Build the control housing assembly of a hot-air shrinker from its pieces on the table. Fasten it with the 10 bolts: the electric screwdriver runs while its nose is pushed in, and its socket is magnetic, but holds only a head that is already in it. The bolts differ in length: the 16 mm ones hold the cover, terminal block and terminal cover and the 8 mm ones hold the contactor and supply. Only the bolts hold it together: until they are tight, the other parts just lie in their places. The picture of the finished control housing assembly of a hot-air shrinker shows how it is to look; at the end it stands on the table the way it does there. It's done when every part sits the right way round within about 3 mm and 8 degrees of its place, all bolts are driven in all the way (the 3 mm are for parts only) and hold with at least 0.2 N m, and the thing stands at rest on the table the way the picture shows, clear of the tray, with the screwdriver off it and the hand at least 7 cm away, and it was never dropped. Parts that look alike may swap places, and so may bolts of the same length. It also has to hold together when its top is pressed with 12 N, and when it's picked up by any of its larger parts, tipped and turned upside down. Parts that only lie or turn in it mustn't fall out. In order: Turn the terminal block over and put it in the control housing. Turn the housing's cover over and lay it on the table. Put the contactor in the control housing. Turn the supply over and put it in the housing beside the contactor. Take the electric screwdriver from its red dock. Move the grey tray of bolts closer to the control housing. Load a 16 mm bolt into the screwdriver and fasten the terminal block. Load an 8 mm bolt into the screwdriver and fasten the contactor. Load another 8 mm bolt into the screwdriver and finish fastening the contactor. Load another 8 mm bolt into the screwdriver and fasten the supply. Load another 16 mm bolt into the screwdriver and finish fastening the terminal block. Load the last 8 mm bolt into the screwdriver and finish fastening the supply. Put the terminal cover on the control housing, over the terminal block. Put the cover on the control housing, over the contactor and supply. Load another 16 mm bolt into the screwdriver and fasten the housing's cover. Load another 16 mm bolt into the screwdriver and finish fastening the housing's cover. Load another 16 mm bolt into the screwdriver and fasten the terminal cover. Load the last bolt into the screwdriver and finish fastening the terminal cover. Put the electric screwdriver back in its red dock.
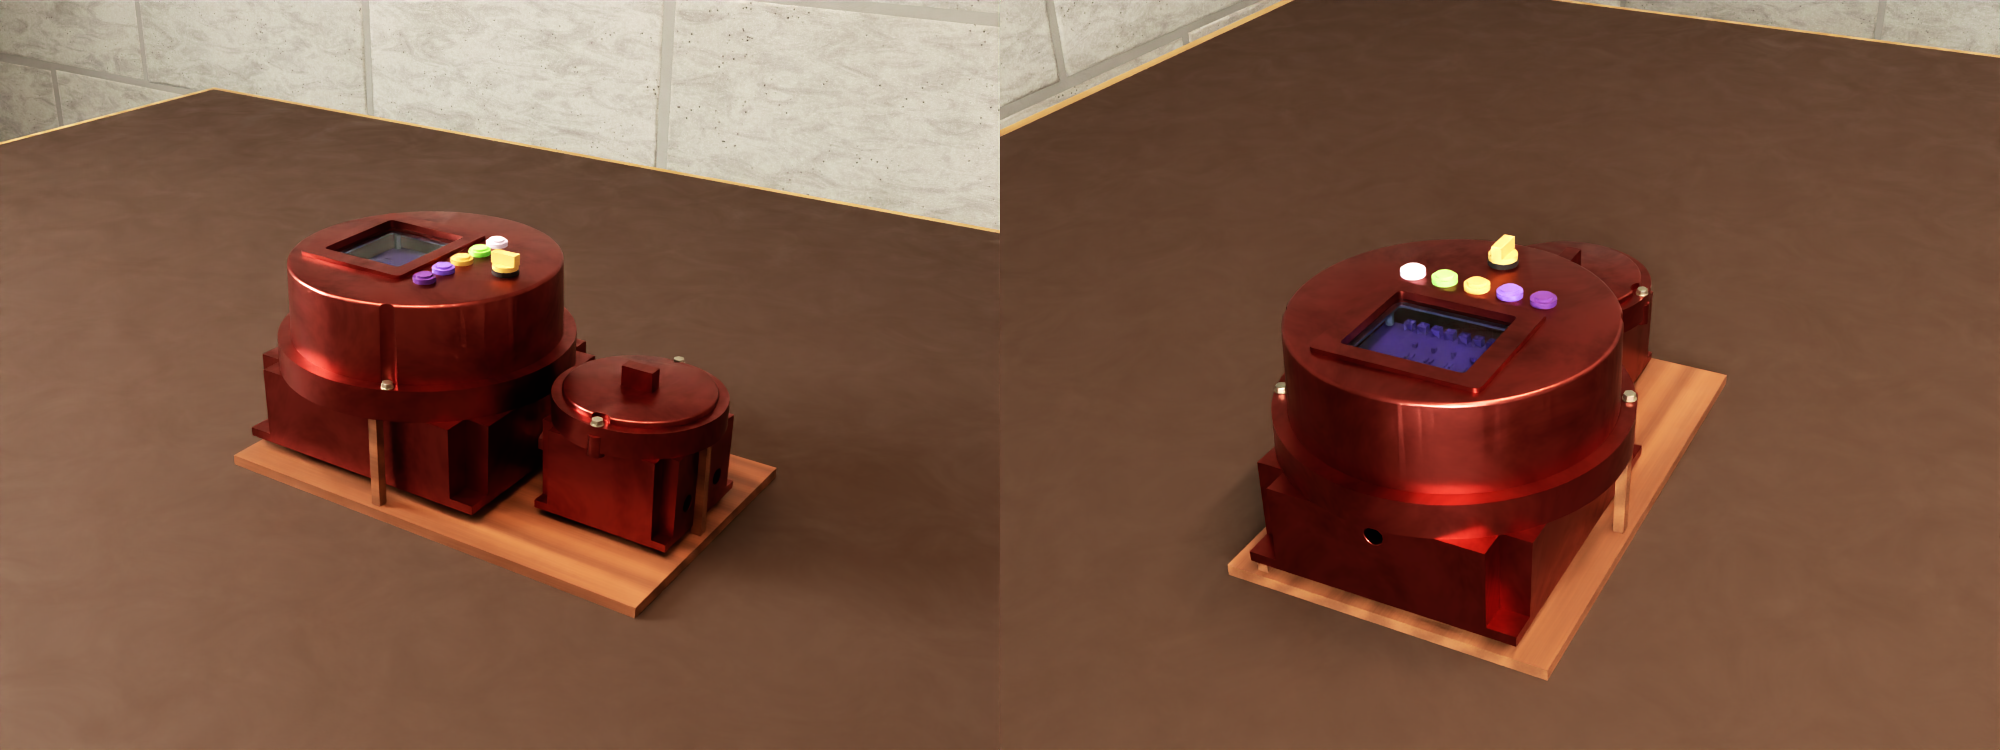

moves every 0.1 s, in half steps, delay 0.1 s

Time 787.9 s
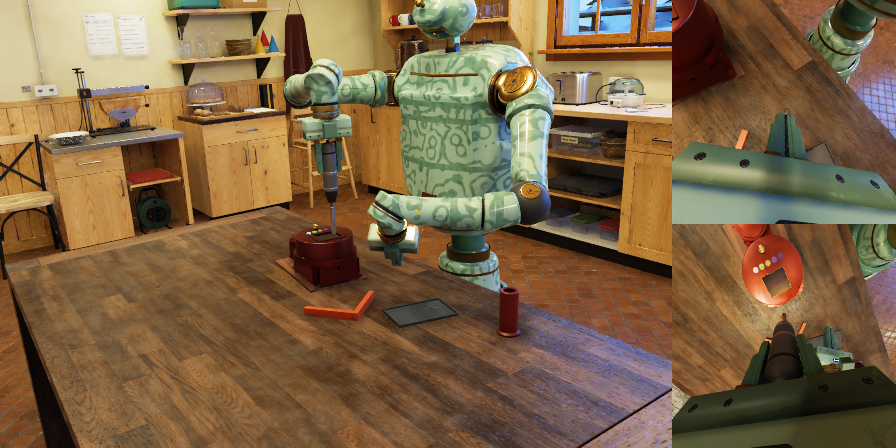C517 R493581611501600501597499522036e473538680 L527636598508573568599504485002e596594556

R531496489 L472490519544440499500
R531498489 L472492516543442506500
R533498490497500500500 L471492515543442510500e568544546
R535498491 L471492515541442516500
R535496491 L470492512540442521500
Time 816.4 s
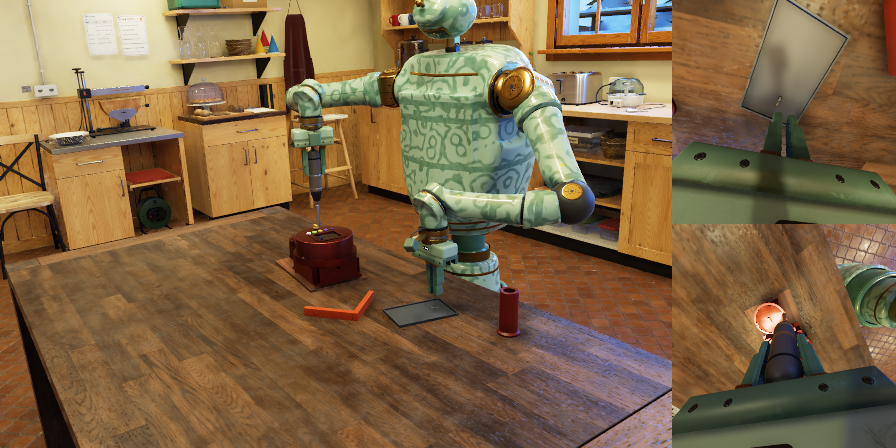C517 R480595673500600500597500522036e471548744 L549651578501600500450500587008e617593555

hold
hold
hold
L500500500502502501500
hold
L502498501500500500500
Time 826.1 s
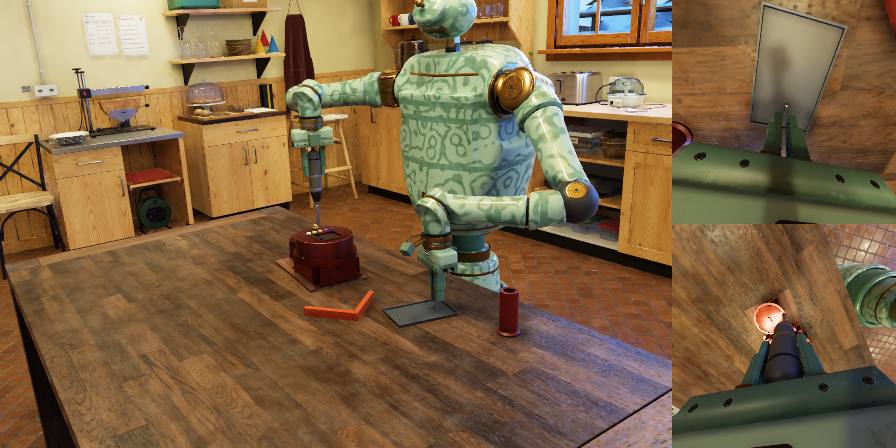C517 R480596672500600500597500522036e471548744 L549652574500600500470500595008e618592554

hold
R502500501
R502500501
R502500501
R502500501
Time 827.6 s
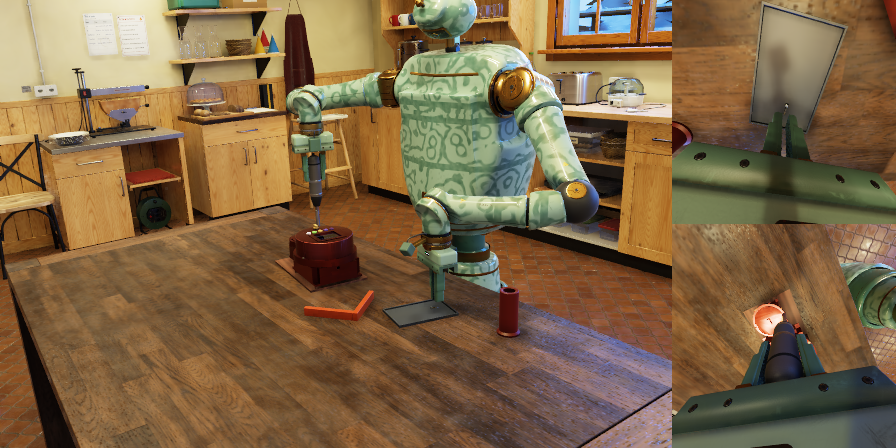C517 R480599673500600500597500522036e472550745 L549652574500600500470500595008e618592554

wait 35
R502500501 L500500500
R500504500 L500506500
R500508500 L502514501
R500508500 L502518501
R500506500 L500518503
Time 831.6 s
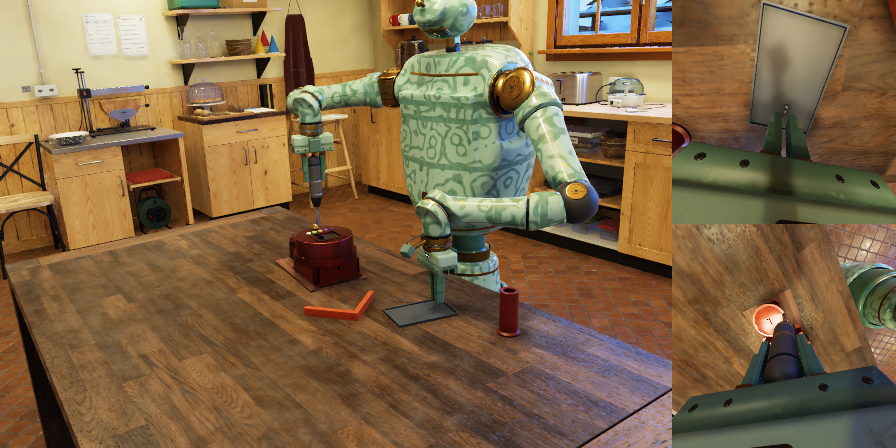C517 R480600673500600500597500522036e472550745 L549654574501600500470500595008e618593555

L500514503
L499508502
R502504501 L500504500
L500504500
L500504500
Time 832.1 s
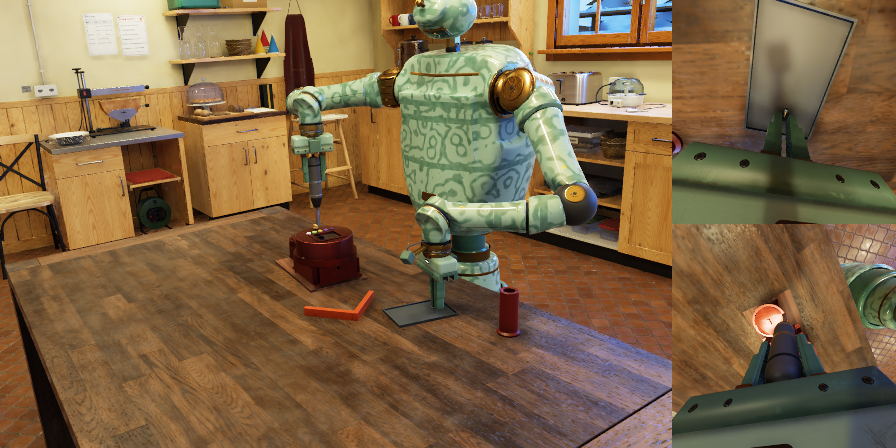C517 R480600673500600500597500522036e472550745 L549657574501600500470500595008e618594556

R500504503 L500504500
L500504500
hold
hold
hold
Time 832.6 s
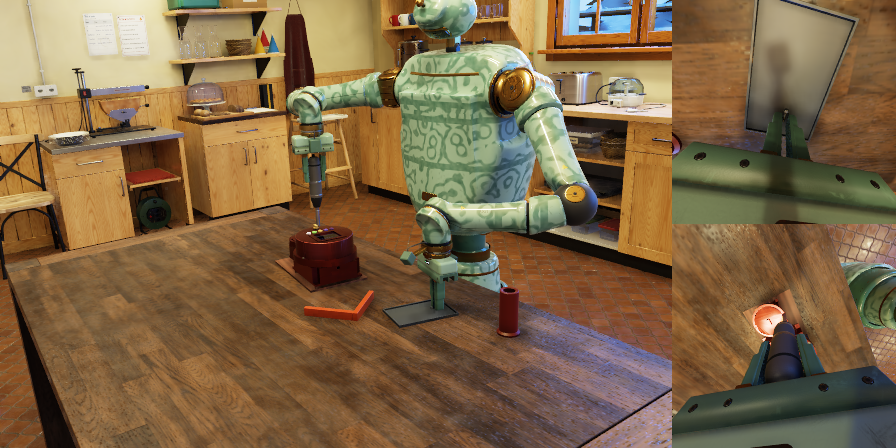C517 R480600673500600499597500522036e472550745 L549658574500600500470500595008e618594556

R501502498
hold
R500504500
hold
hold
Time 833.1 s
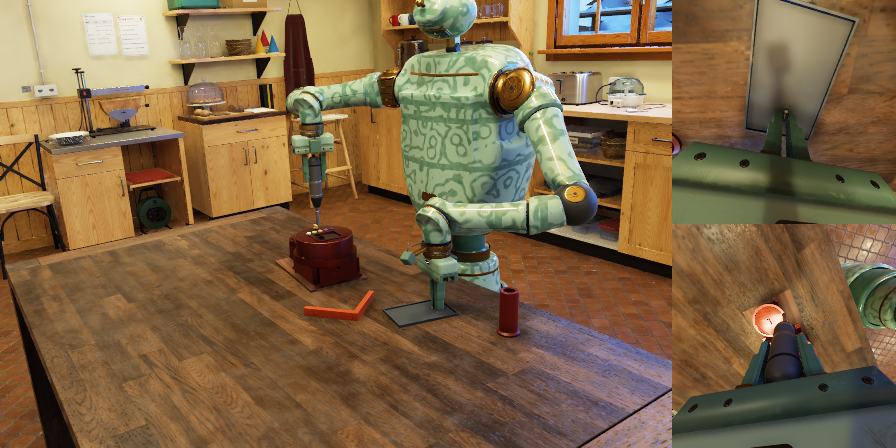C517 R480600673500600500597500522036e472550745 L549658574500600500470500595008e618594556

hold
hold
hold
R500504500 L500502500
R500506500 L500500500
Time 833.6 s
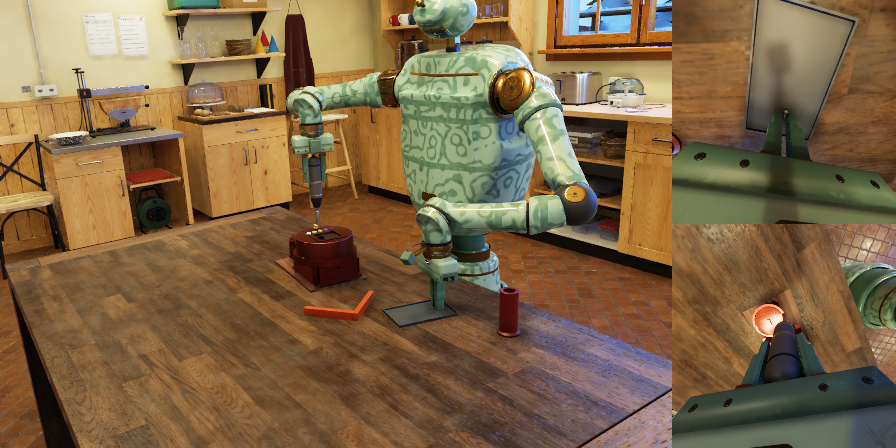C517 R480600673500600500597500522036e472551745 L549658574500600500470500595008e618594556

R499506502
R499506502
hold
R500504500
hold
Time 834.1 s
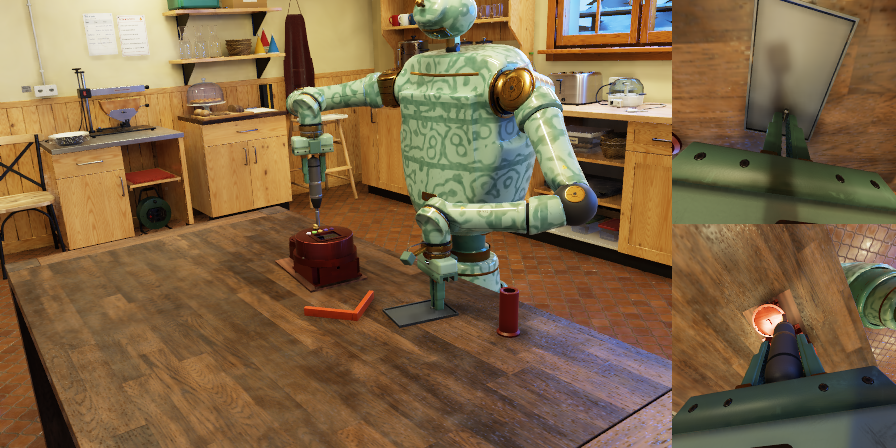C517 R479601673500600499597500522036e472551745 L549658574500600500470500595008e618594556

hold
hold
hold
hold
R502504501
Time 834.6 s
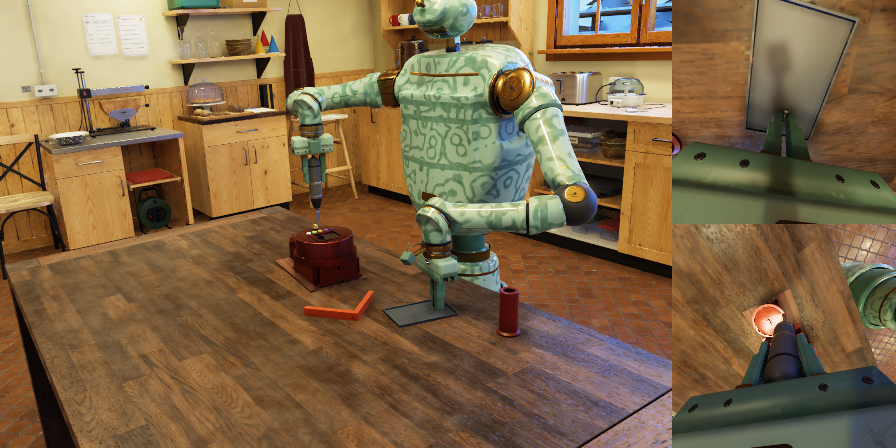C517 R480601673500600500597500522036e472551745 L549658574500600500470500595008e618594556

L500498500
hold
hold
hold
hold
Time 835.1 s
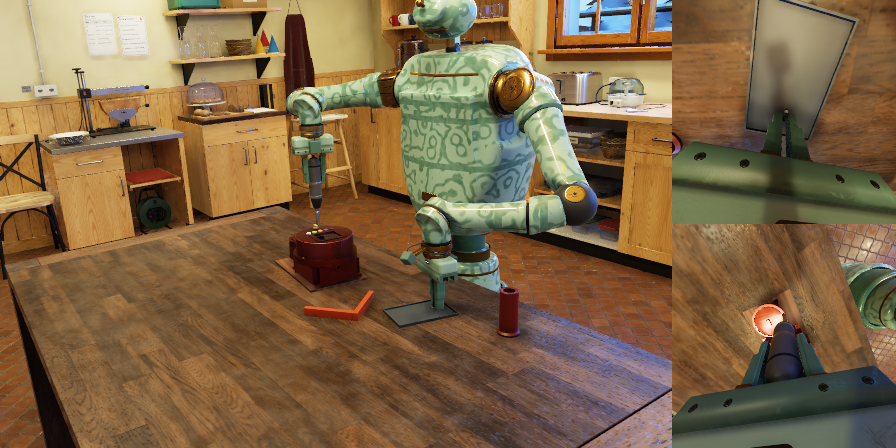C517 R480601673500600500597500522036e472551745 L549657574500600500470500595008e618594556

hold
hold
hold
hold
hold
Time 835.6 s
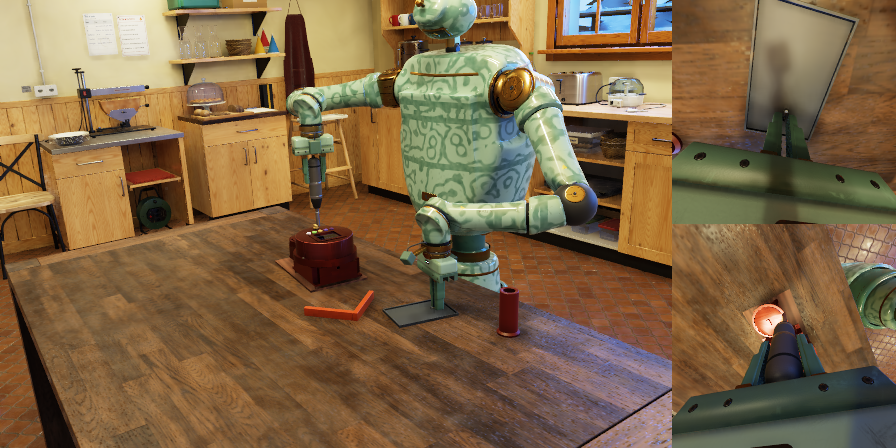C517 R480601673500600500597500522036e472551745 L549657574500600500470500595008e618594556

L500500500500500500493
hold
hold
R500504500
hold
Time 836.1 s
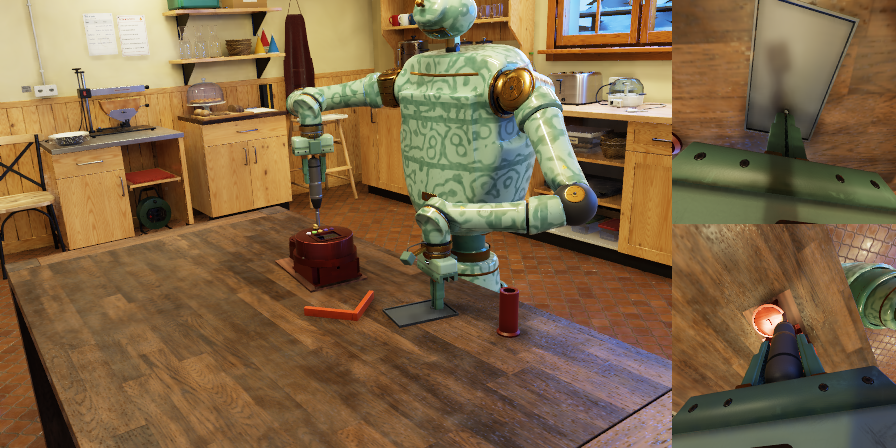C517 R480601673500600500597500522036e472551745 L549658574500600500470500595002e618594556

hold
hold
hold
hold
hold
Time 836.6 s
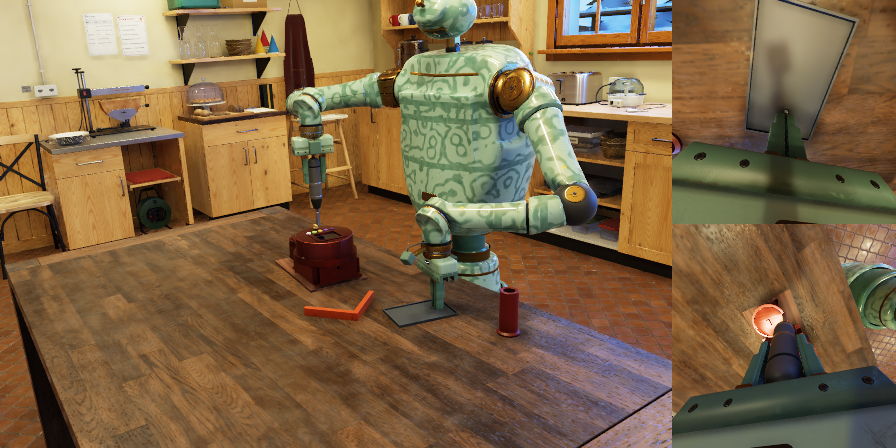C517 R480601673500600500597500522036e472551745 L549658574500600500470500595002e618594556

hold
hold
hold
hold
R502504501
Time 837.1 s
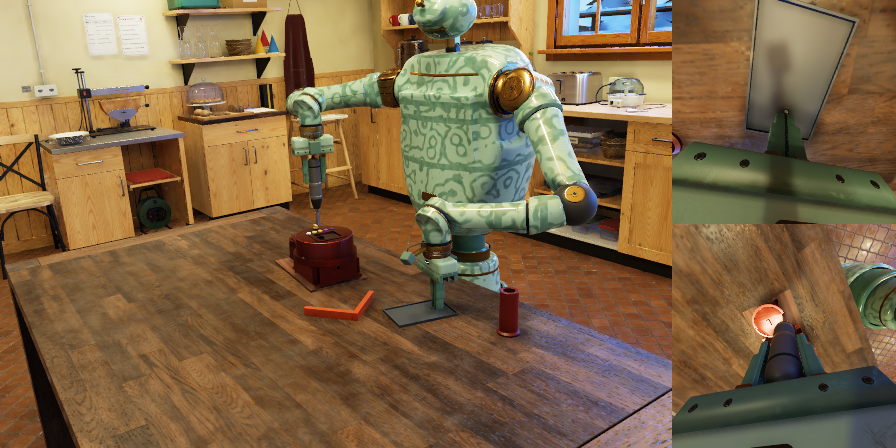C517 R480601673500600500597500522036e472551745 L549658574500600500470500595002e618594556

hold
hold
R500504500
hold
hold
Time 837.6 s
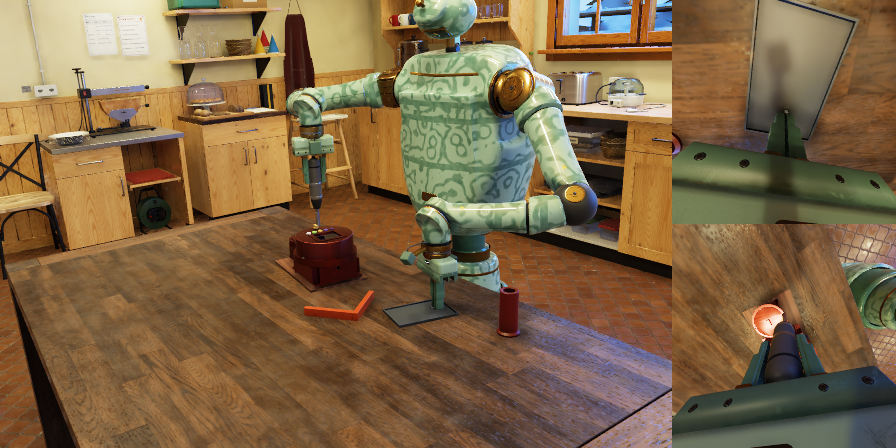C517 R480601673500600500597500522036e472551745 L549658574500600500470500595002e618594556

hold
hold
hold
R500504500
hold
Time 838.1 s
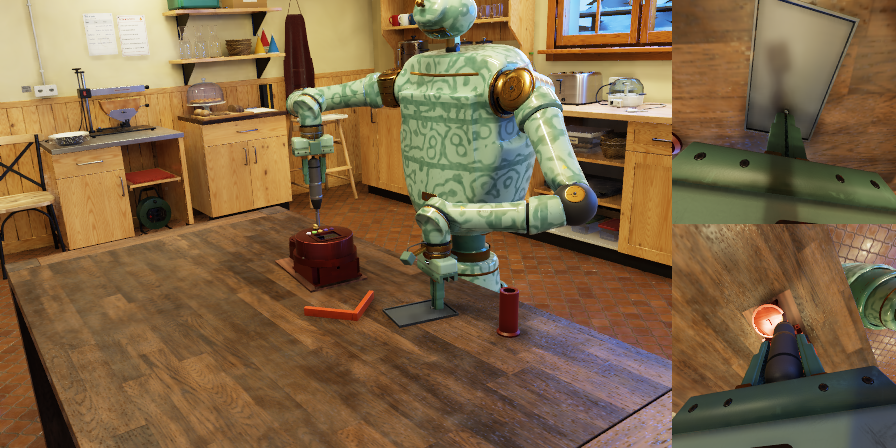C517 R480601673500600500597500523036e472551745 L549658574500600500470500595002e618594556

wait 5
R502506501
hold
hold
hold
hold
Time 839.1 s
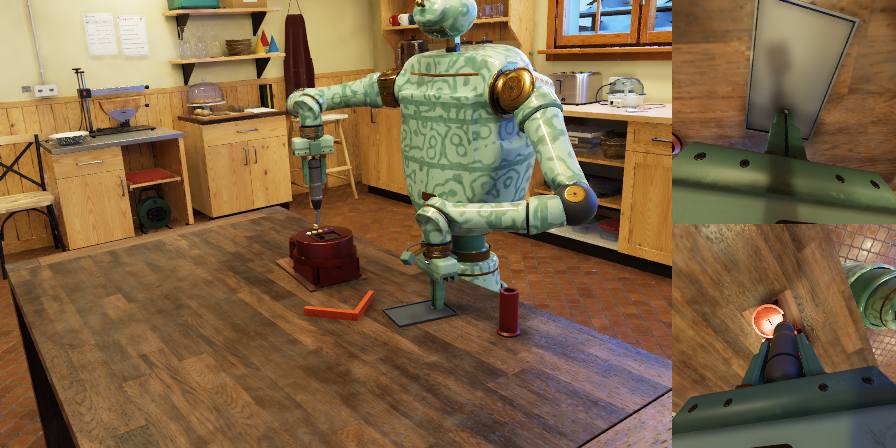C517 R480602673500600500597500522036e472551745 L549658574500600500470500595002e618594556

hold
hold
hold
hold
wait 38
R500500500 L500490500
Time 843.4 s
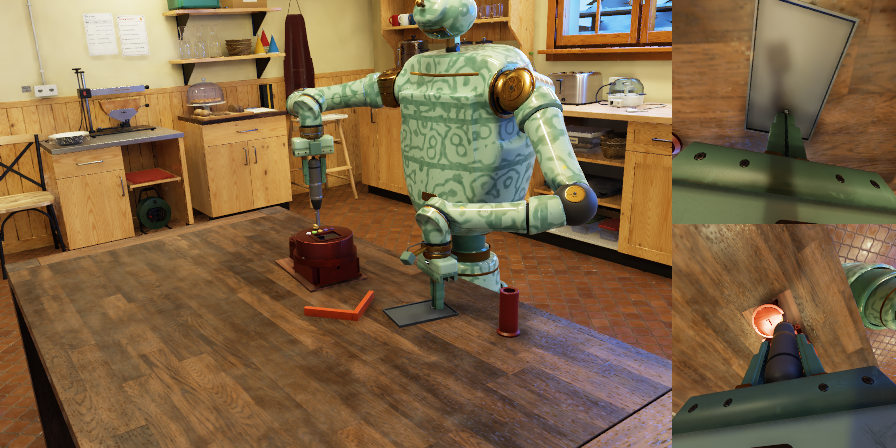C517 R480602673500600500597500522036e472551745 L549658574500600500470500595002e618594556

R500494500 L500476500500498500500
R502488501 L498470503500486500500
R502482501 L495470506500468500500
R500460500 L490472510500446500500
R501438498 L486478512500426500500
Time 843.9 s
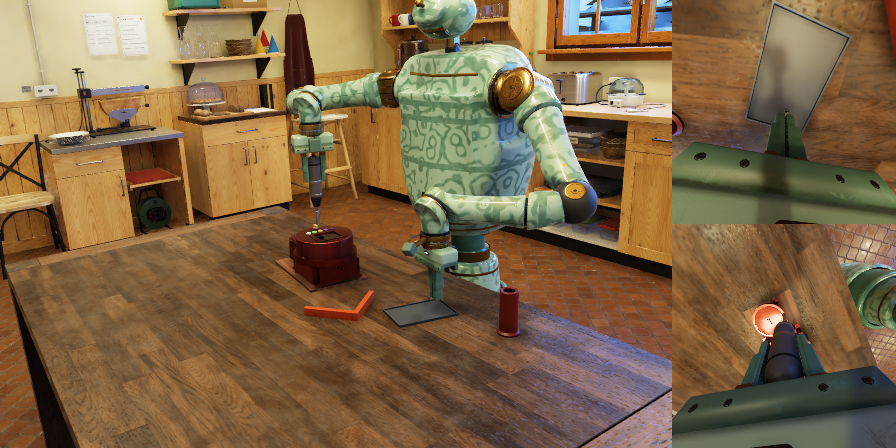C517 R480599673500600500597500522036e472550745 L548651575500600500454500589002e618593555

R501424498 L483480515500414500500e481512508
R501420498 L482480516500406500500
R506436489 L482482516500404500500
R512462474 L483484515500404500500
R517484465 L483484515500404500500
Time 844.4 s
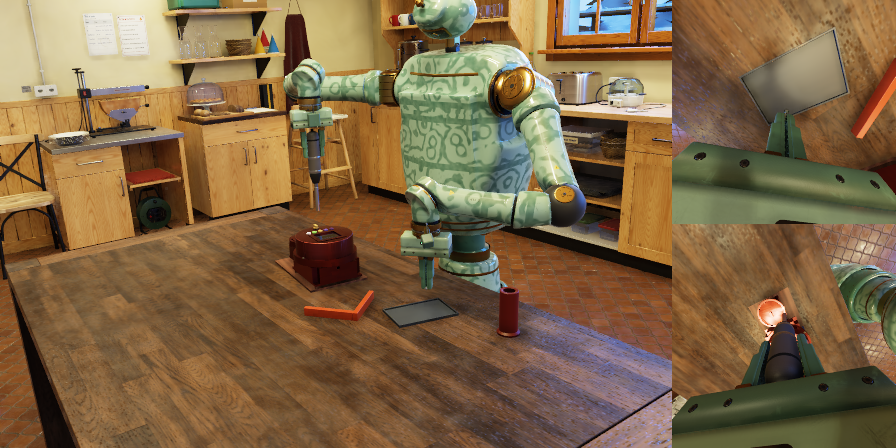C517 R481581670500600500597500522036e469539740 L543646579500600500401500517002e611595556

R518492464 L482484516500404500500e475506506
R518496464 L481482515500404500500
R518498464e489504456 L481482515500402500500
R520498462 L482486514500402500500
R520496462 L482488514501404498500
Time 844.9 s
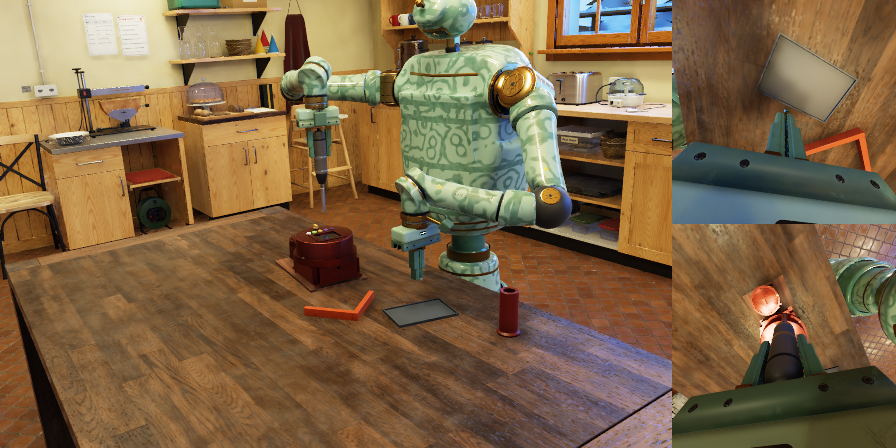C517 R486581660500600500597500522036e466538729 L537641583501600500426500433002e604595556

R520496462 L481488515500404500500e474500505
R521498463 L482490516500404500500
R521498463 L484492518502404497500
R521498463 L484492518503406492500
R521498463 L486492517507412485500e463488499
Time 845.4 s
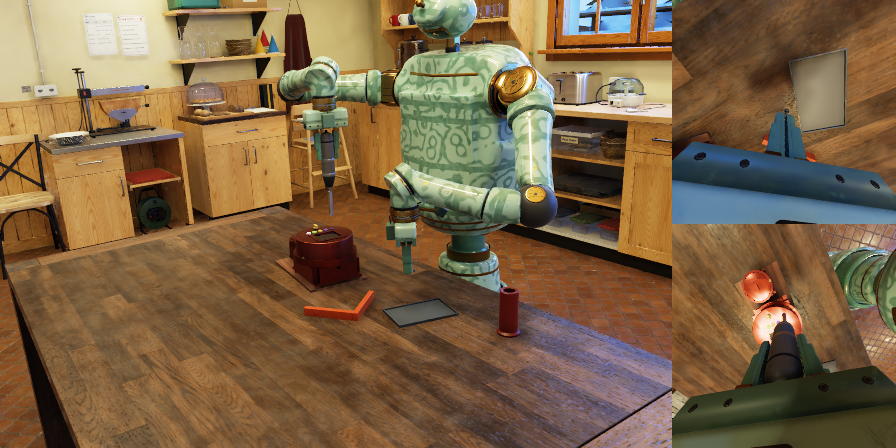C517 R491581649500600500597500522036e465537716 L532639587504600502506502400002e595593556

R521496463 L491494518510420477500
R520496462 L492494519517424472500
R518496464 L492494519519426469500
R518496464 L491494521523430470500e483490499
R520496465 L489492524528434474500
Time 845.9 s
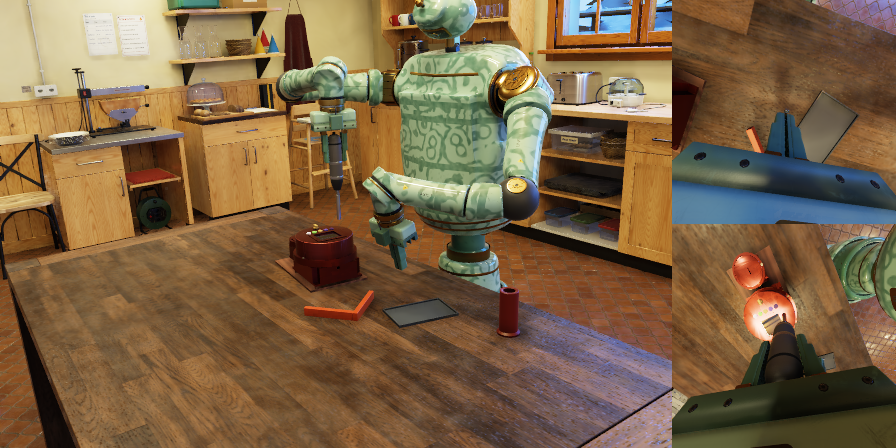C517 R496581639500600500597500522036e466535705 L530638592521594525570503429002e587589555

R521496463e506504457 L486494525534434479500
R520496462 L484494521538438484500
R520498462 L484494521541442486500
R521498463 L484492521543442488500e540524511
R521498463 L482492519545440492500
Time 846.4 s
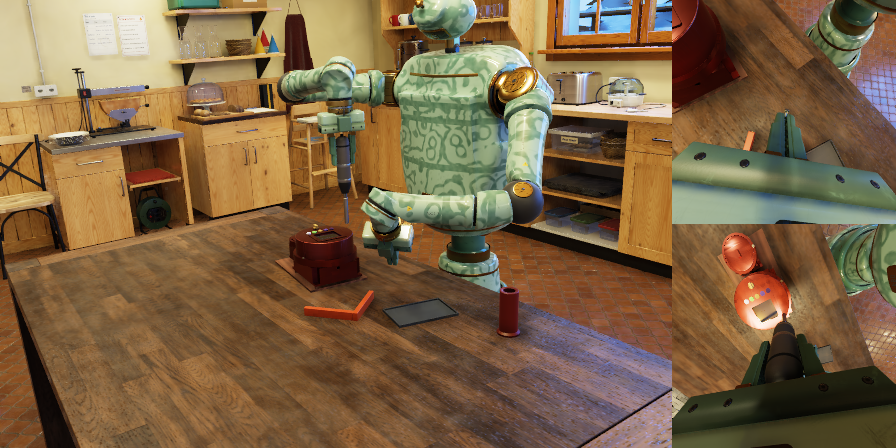C517 R501581629500600500597500522036e468535693 L525636598510574566598505481002e592593556

R520496462 L479492517544440496500
R520496462 L476494517543442503500
R520498465 L475492516543442510500
R520498465 L476490512542440518500e579548554
R521498463 L475490509541440519500
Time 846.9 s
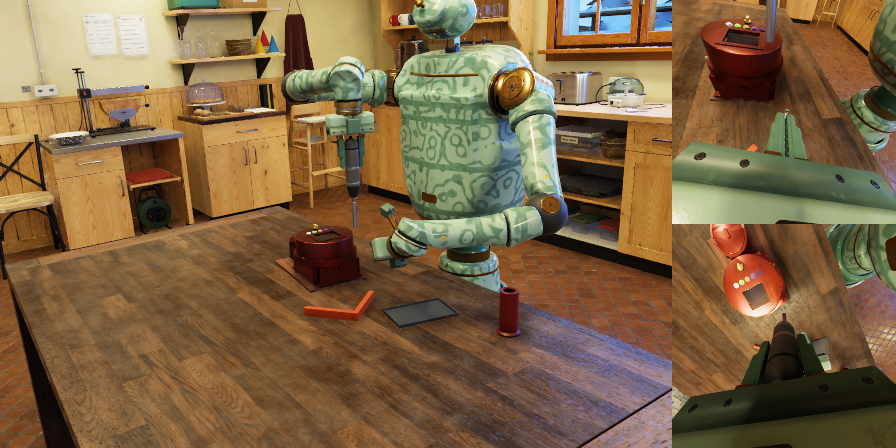C517 R506581619500600500597500522036e472535682 L519634602465541584593504537002e609603564

R521498463 L477492507538442520500
R520500462 L479492507535448520500
R517498462e521508463 L485494503526458515500
R517498462 L492496501517472511500
R518500464 L496496502508486506500
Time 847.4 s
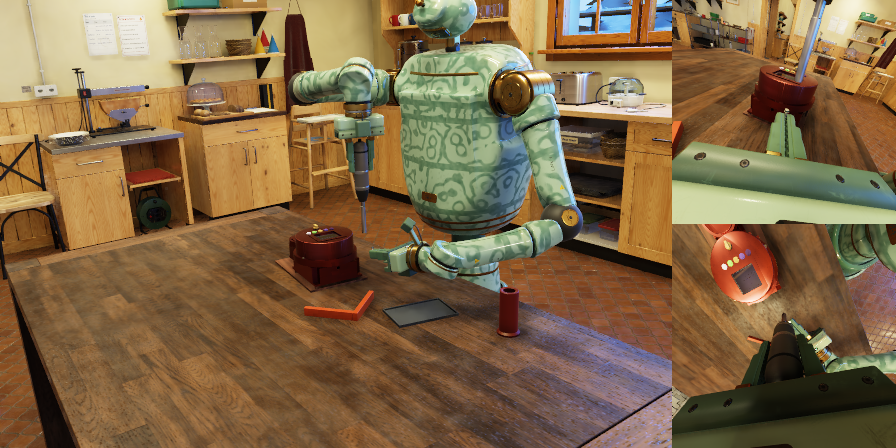C517 R511581608500600500597500522036e478535672 L514632603428512569569500572002e622611582

R519504466
R514508475
R507512491 L502500501500500500500
R503512500
R500508503
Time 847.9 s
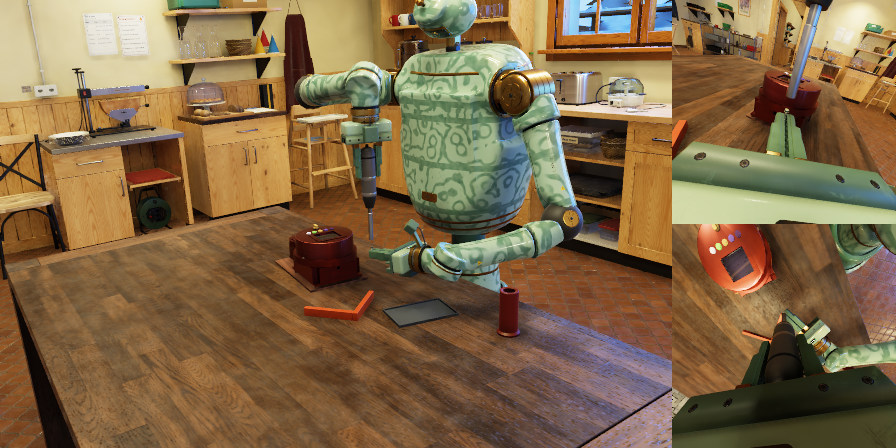C517 R514584603500600500597500522036e481538667 L514632603427510567567499574002e623612583

R502504501
R502504501
R502504501
hold
hold
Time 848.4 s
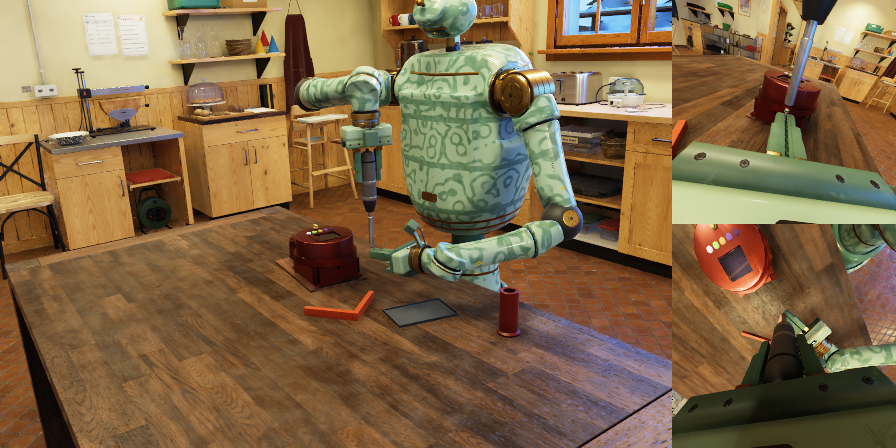C517 R514586603500600500597500522036e481539667 L514632603427510567568499574002e623612583

L502498501
hold
hold
hold
L500498500
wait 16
R502500501
R502502501
R502502501
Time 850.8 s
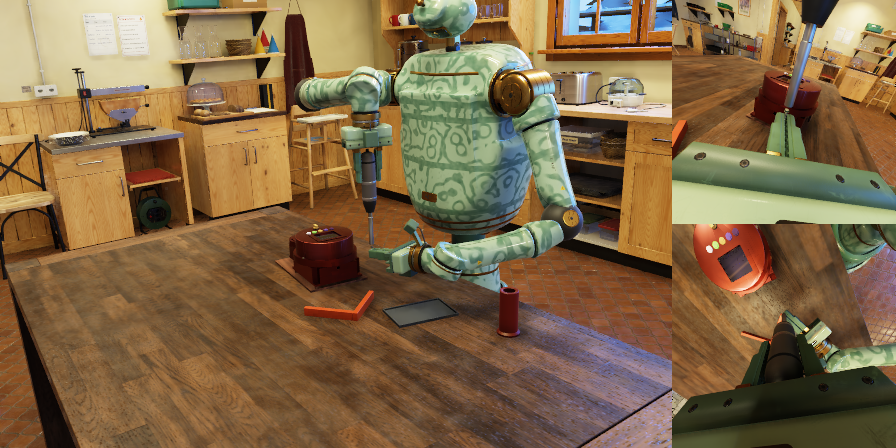C517 R514587603500600500597500522036e481539667 L514632603427510567568499574002e623612583

R500502500
R500502500
R502500501
R502500501
R502500501
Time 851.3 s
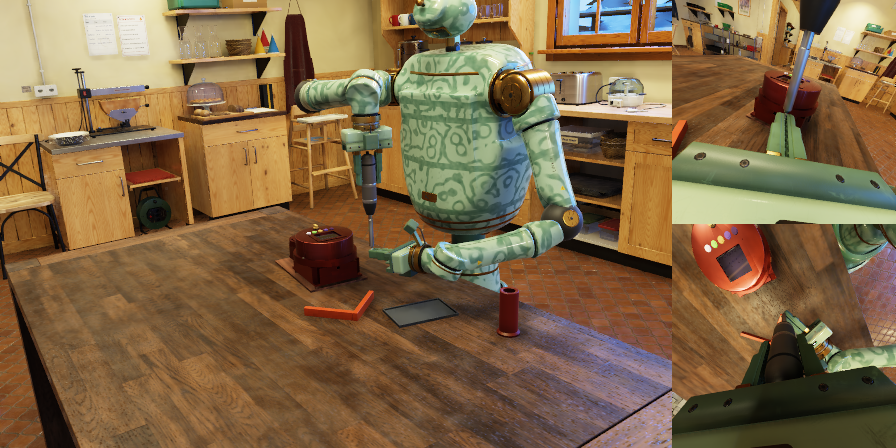C517 R514588603500600500597500522036e481540667 L514632603427510567568499574002e623612583

R502502501
R502502501499492502500
R500502500500462500500
R500500500500436500500e502532497
R500500500500424500500
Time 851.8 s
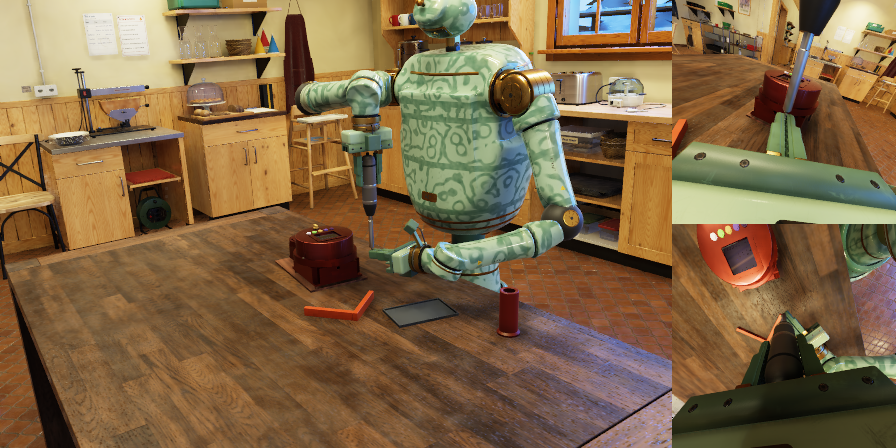C517 R514588603500600500588500547036e481544667 L514632603427511567567499574002e623612583

R500500500500422500500
R500500500500420500500
R502500501499420502500
R503498500499422502500e509536495
R501498498498436499500
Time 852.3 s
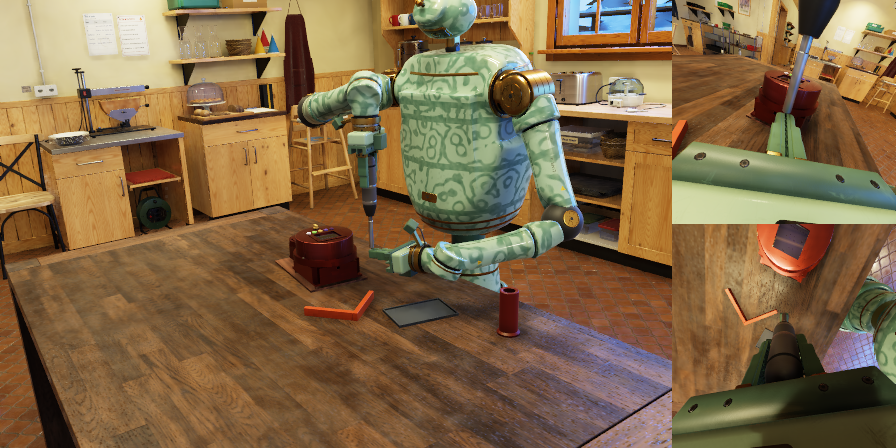C517 R514589603500600500534500594036e483552666 L514632603427510567567500574002e623612583

R501498498498492499500
R500498500498550499500
R502498501498576499500
R502498501499582502500e492472504
R502498501499580502500
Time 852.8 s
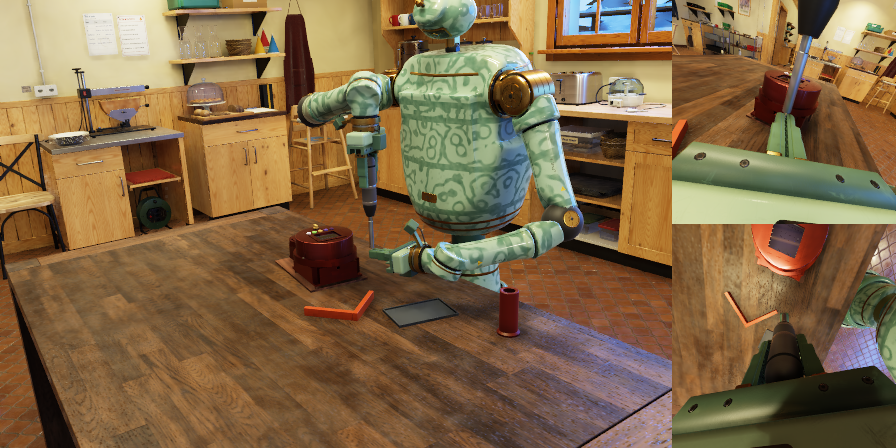C517 R514589603500600500565500576036e482548666 L514632603427510567567499574001e623612583

R502498501500578500500
R502496501500578500500
R502494501499572502500
R500494503499542502500e498488503
R500494503
